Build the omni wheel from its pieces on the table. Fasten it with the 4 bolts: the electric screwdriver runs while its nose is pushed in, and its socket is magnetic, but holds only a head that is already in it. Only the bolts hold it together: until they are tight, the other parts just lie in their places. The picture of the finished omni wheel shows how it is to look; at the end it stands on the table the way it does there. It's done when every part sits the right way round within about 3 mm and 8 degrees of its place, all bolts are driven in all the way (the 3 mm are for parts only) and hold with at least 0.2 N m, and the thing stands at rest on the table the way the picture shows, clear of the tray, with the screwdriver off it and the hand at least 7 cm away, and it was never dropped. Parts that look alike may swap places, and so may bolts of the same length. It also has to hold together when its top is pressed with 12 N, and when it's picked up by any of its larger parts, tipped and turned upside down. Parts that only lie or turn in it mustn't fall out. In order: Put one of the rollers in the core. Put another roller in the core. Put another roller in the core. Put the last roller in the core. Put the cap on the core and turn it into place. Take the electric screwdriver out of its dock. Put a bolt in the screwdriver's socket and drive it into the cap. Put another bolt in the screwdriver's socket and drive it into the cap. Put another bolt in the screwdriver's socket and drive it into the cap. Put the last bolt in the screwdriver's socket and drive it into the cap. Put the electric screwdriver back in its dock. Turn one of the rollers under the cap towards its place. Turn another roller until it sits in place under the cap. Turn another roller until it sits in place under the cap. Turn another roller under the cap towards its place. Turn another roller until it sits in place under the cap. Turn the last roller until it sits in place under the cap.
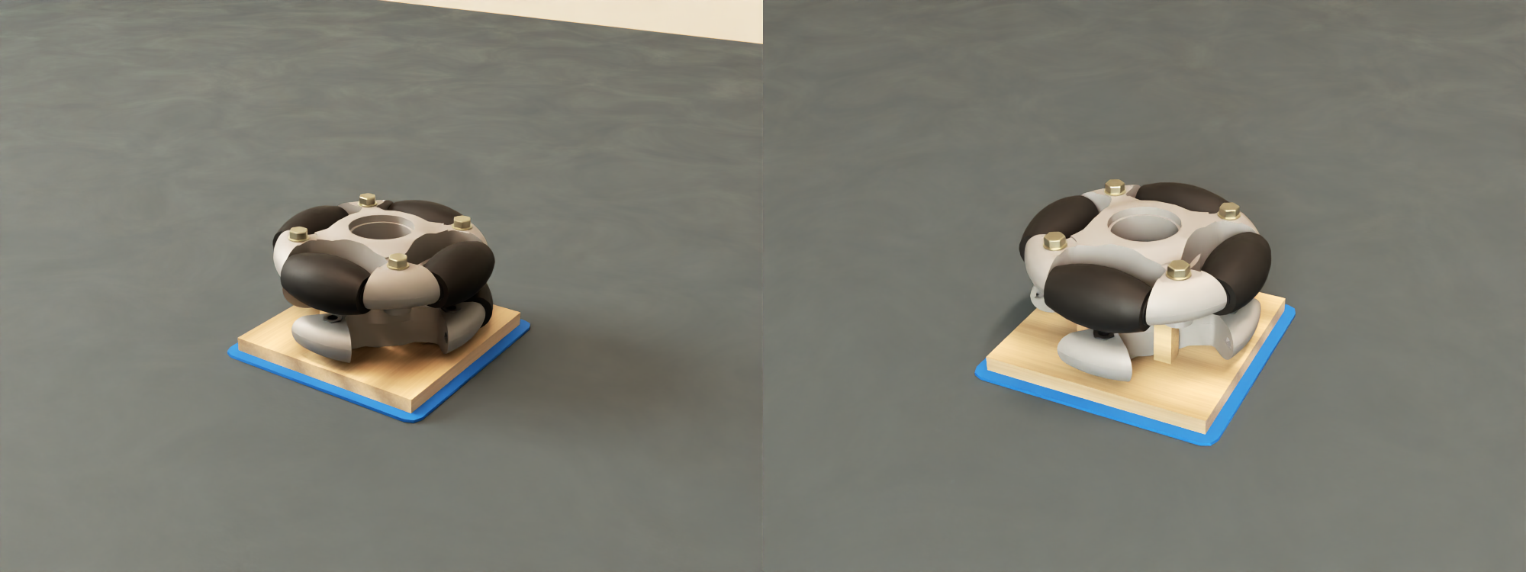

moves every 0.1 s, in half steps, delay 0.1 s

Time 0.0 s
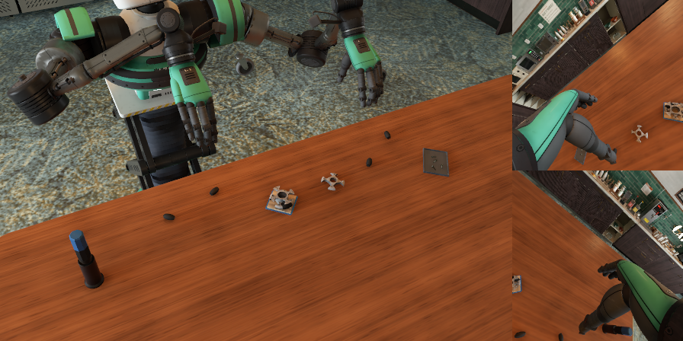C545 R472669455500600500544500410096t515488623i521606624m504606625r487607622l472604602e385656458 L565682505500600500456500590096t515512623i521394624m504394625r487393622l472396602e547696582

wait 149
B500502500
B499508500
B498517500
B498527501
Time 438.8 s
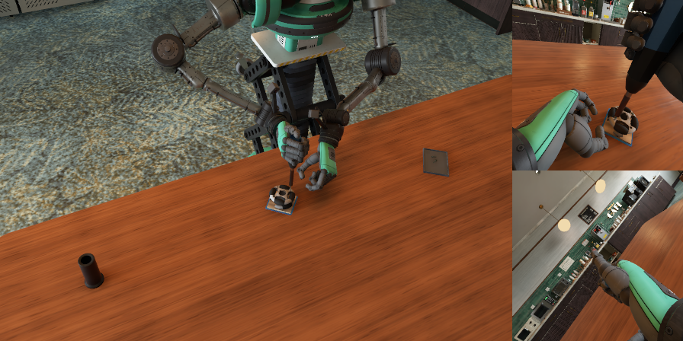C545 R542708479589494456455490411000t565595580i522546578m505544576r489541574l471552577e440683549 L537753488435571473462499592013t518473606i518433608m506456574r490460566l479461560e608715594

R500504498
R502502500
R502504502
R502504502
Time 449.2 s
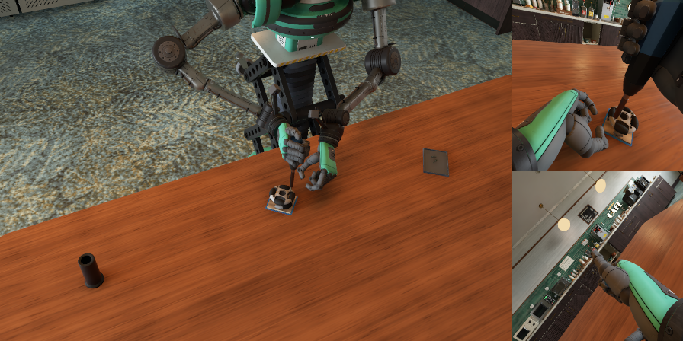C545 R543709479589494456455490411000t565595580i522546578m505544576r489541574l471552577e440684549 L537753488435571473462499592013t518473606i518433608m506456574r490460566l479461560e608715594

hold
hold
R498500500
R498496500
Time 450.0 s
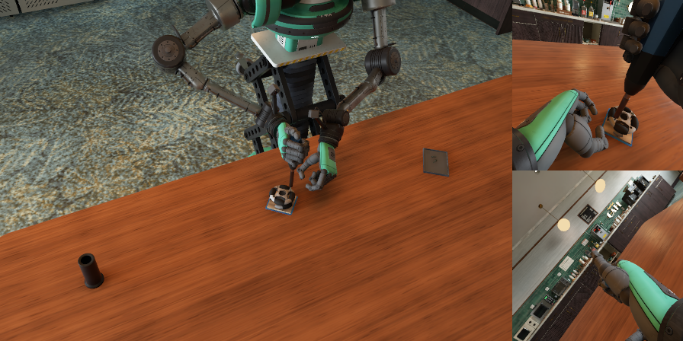C545 R542708479589494456455490411000t565595580i522546578m505544576r489541574l471552577e440684549 L537753488435571473462499592013t518473606i518433608m506456574r490460566l479461560e608715594

R500502500
R502504500
R502504500
hold
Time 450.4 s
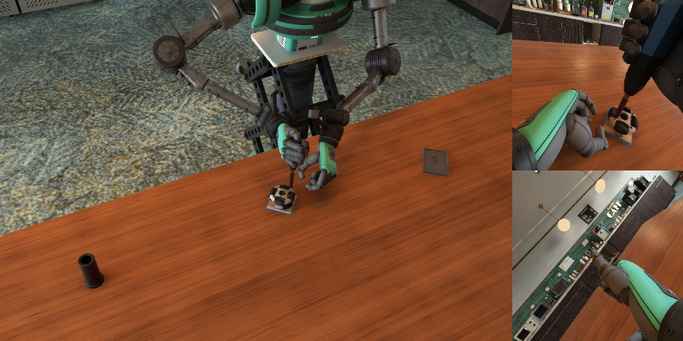C545 R542709479589494456455490411000t565595580i522546578m505544576r489541574l471552577e440685549 L537753488435571473462499592013t518473606i518433608m506456574r490460566l479461560e608715594

hold
R500498502
hold
hold
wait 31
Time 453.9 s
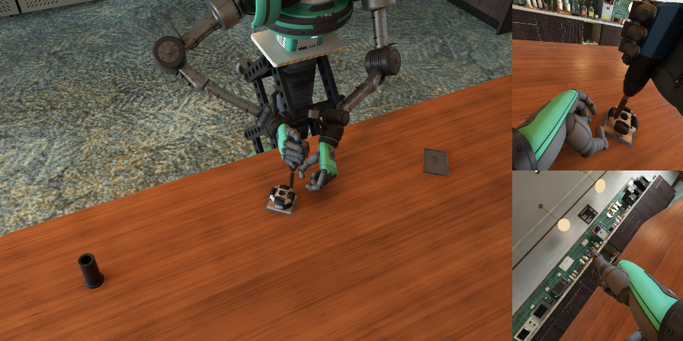C545 R542709479589494456455490411000t565595580i522546578m505544576r489541574l471552577e440685549 L537753488435571473462499592013t518473606i518433608m506456574r490460566l479461560e608715594

hold
hold
hold
hold
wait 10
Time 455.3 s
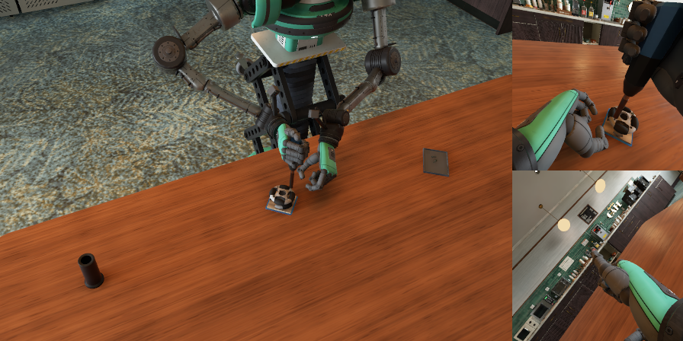C545 R542709479589494456455490411000t565595580i522546578m505544576r489541574l471552577e440685549 L537753488435571473462499592013t518473606i518433608m506456574r490460566l479461560e608715594

R498502502
R498504502
R500506502
R502508500
R504508499
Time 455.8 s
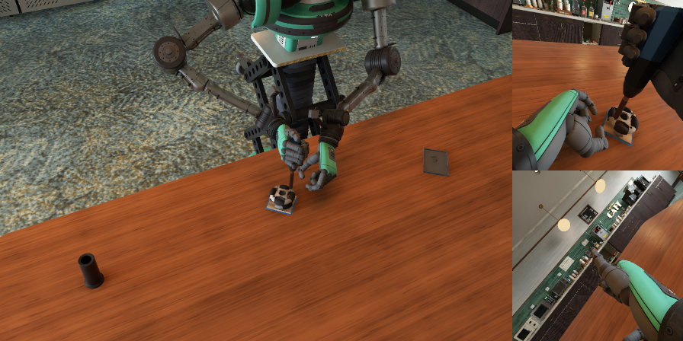C545 R542711479589494456455490411000t565595580i522546577m505544576r489541574l471552577e441686549 L537753488435571473462499592013t518473606i518433608m506456574r490460566l479461560e608715594

R504506499
R502508500
R500508500
hold
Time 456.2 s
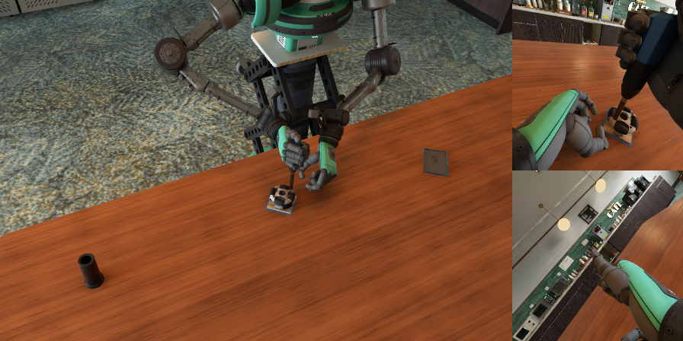C545 R543711479589494456455489411000t565595580i522546578m505544576r489541574l471552577e441686549 L537753488435571473462500592013t518473606i518433608m506456574r490460566l479461560e608715594

R500506500
Re501500496
R500506500
R500506500
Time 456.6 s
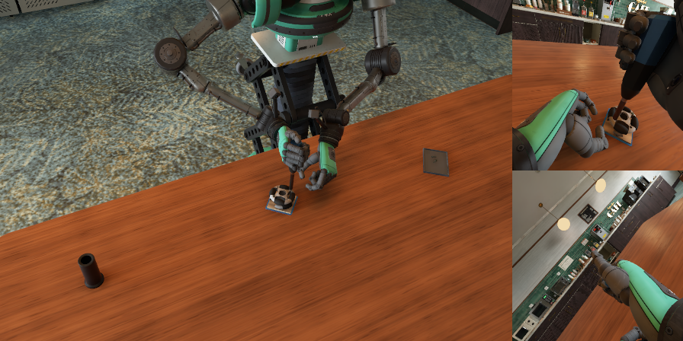C545 R543712479589495456455489411000t565595580i522546578m505544576r489541574l471552577e441686548 L537753488435571473462499592013t518473606i518433608m506456574r490460566l479461560e608715594

hold
hold
hold
R500508500
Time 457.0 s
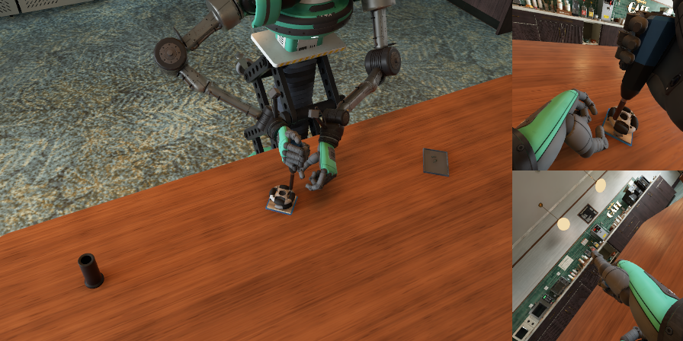C545 R543712479589495456455489411000t565595580i522546578m505544576r489541574l471552577e441686548 L537753488435571473462500592013t518473606i518433608m506456574r490460566l479461560e608715594

hold
hold
hold
hold
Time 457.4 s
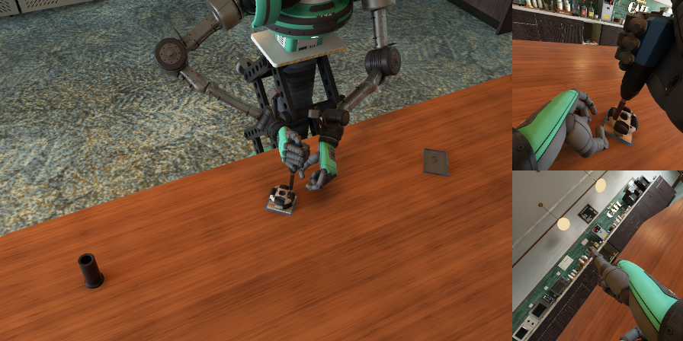C545 R543712479589495456455489411000t565595580i522546578m505544576r489541574l471552577e441686548 L538753488435571473462500592013t518473606i518433608m506456574r490460566l479461560e608715594

hold
hold
R498508500
hold
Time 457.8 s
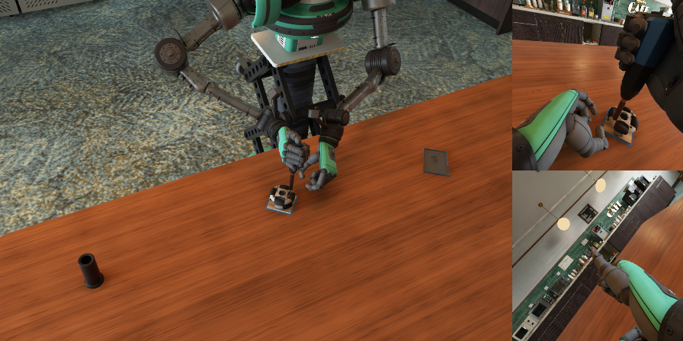C545 R543712479589495456455489411000t565595580i522546578m505544576r489541574l471552577e441686548 L537753488435571473462499592013t518473606i518433608m506456574r490460566l479461560e608715594

hold
hold
hold
R500508500
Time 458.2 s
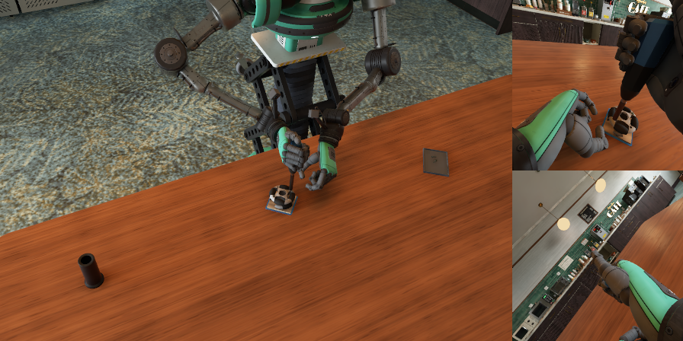C545 R543712479589495456455489411000t565595580i522546578m505544576r489541574l471552577e441686549 L538753488435571473462499592013t518473606i518433608m506456574r490460566l479461560e608715594

hold
hold
hold
hold
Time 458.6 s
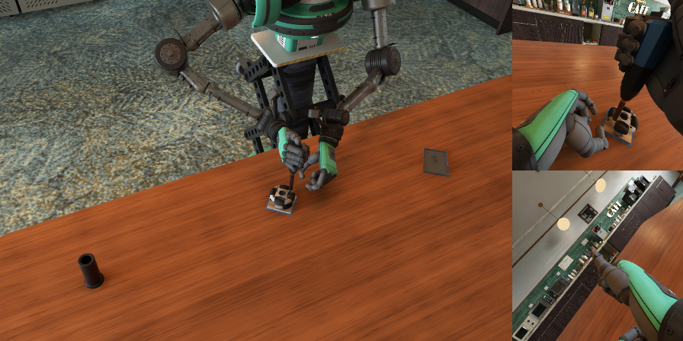C545 R543713479589495456455489411000t565595580i522546578m505544576r489541574l471552577e441686549 L537753488435571473462499592013t518473606i518433608m506456574r490460566l479461560e608715594

hold
R500508500
hold
R498508502
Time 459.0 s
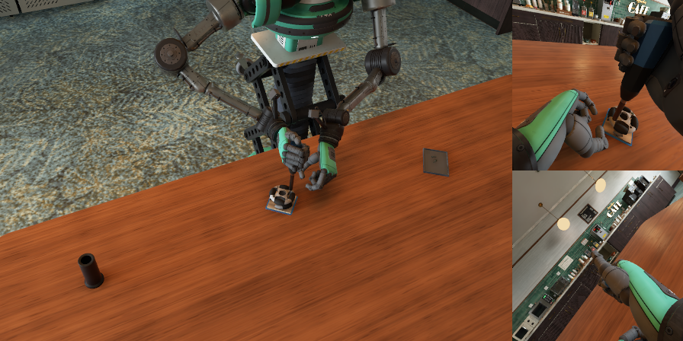C545 R543713479589495456455489411000t565595580i522546578m505544576r489541574l471552577e441686549 L537753488435571473462500592013t518473606i518433608m506456574r490460566l479461560e608715594

hold
hold
hold
R498508500
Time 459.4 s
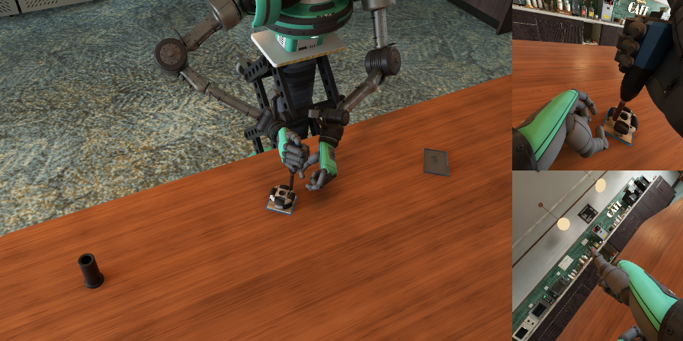C545 R543713479589495456455489411000t565595580i522546577m505544576r489541574l471552577e441686549 L538753488435571473462499592013t518473606i518433608m506456574r490460566l479461560e608715594

hold
hold
hold
R500506500
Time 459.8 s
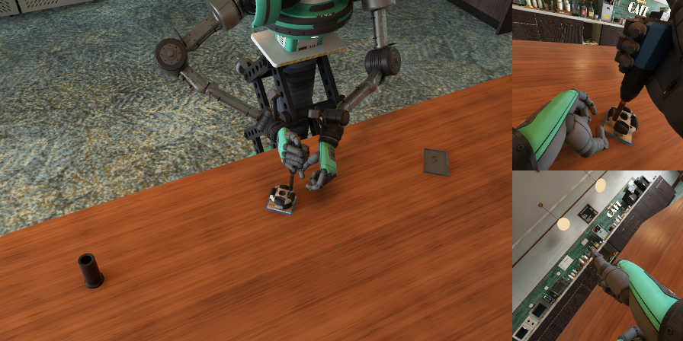C545 R543713479589495456455489411000t565595580i522546577m505544576r489541574l471552577e441686549 L538753488435571473462499592013t518473606i518433608m506456574r490460566l479461560e608715594

hold
hold
Ri500500498m500501497r499501497
hold
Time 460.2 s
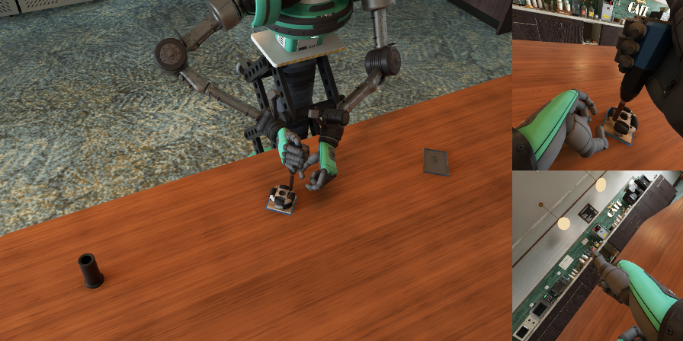C545 R543713479590495456456489411000t565595580i522545577m505543576r489540574l471552577e441686549 L537753488435571473462499592013t518473606i518433608m506456574r490460566l479461560e608715594

R500508500
hold
hold
hold
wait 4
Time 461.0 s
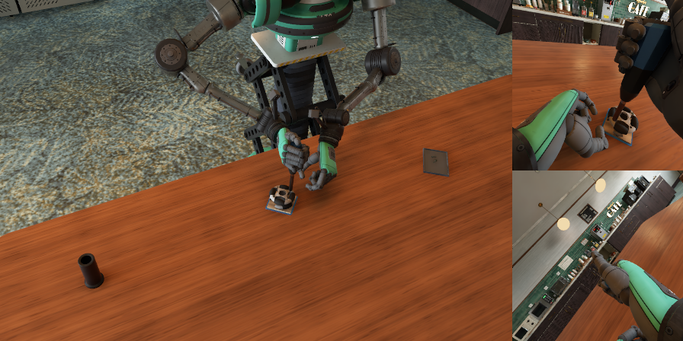C545 R543713479589495456455489411000t565595580i522545577m505543576r488540573l471552577e442686549 L537753488435571473462500592013t518473606i518433608m506456574r490460566l479461560e608715594

hold
hold
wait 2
R498506500502500498500
R496502499501500496500
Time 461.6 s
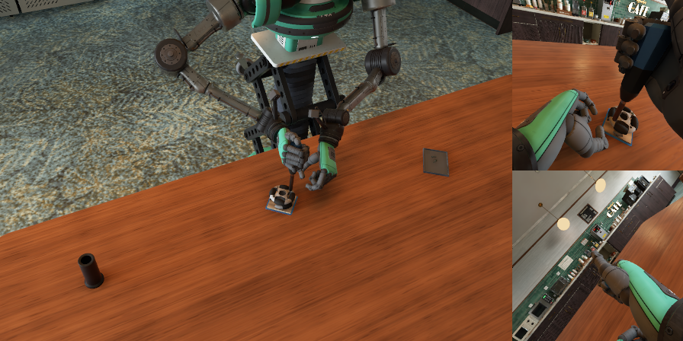C545 R543713479589495456455489411000t565595580i522545577m505543576r488540573l471552577e441686549 L537753488435571473462500592013t518473606i518433608m506456574r490460566l479461560e608715594

R489498493505500491500
R476498485512500482500
R462498475519500475500
R456502469522500471500
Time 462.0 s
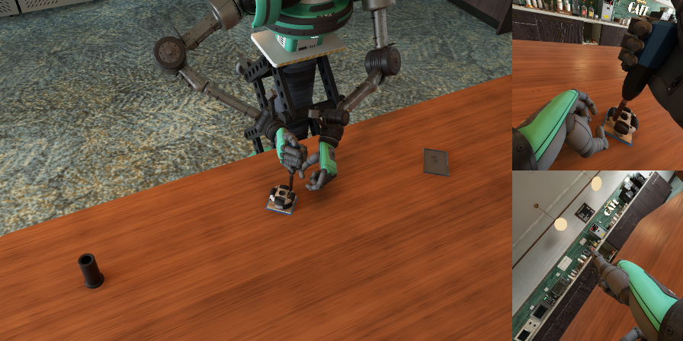C545 R539712477589490455455498411000t565595580i522545577m505543576r488540574l471552577e440683549 L538753488435571473462499592013t518473606i518433608m506456574r490460566l479461560e608715594

R455504468522500471500
R462506473519500473500
R469504480516500480500
R478500485510500487500
